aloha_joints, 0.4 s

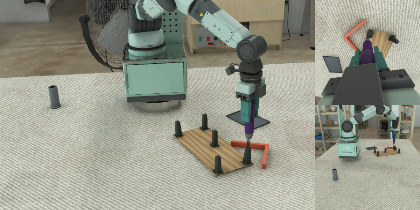R joints -13 59 36 73 -36 58 7, 508 293 175, 0 1 -100, 73 -69 -1, 35. Camera 1819 -7 840, -91 0 -42, 3 100 -4
[-0.233, 1.037, 0.621, 1.269, -0.629, 1.017, 0.122, 0.37]

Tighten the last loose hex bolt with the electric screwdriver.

[-0.233, 1.036, 0.622, 1.268, -0.628, 1.018, 0.122, 0.00]
